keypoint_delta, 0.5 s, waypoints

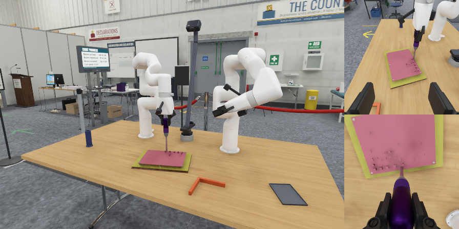R -42 326 1207, 1 100 -2, -93 2 36, 31. L 223 216 976, -81 43 40, 45 0 89, 80. Camera 547, 0 23 97, 100 1 0

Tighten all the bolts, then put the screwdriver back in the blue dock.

R504500500468501511526499489 L500500500500499500500500500
